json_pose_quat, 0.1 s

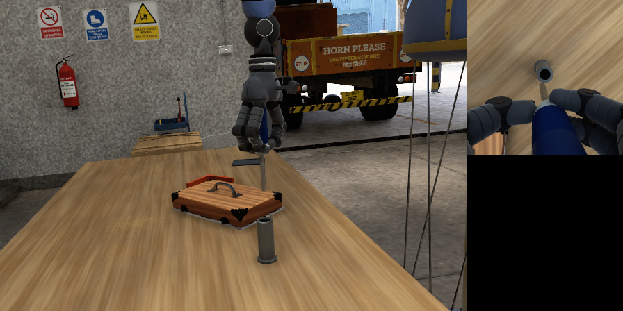R 733 159 1019, 7 6 -100, 78 62 9, 15, tips 0 -19 157, 15 13 159, -15 22 161. Base. Camera 979 1021 1222, -20 -95 -23, -97 22 -8
{"arm": {"position": [0.733, 0.159, 1.019], "rotation": [0.018, 0.434, 0.900, 0.041], "gripper": 0.015, "thumb": [0.000, -0.019, 0.157], "index": [0.015, 0.013, 0.159], "middle": [-0.015, 0.022, 0.161]}, "base": [0.000, 0.000, 0.000]}

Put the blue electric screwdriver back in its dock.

{"arm": {"position": [0.735, 0.154, 1.014], "rotation": [0.017, 0.426, 0.903, 0.042], "gripper": 0.000, "thumb": [0.000, -0.006, 0.150], "index": [0.015, 0.007, 0.155], "middle": [-0.015, 0.003, 0.151]}}
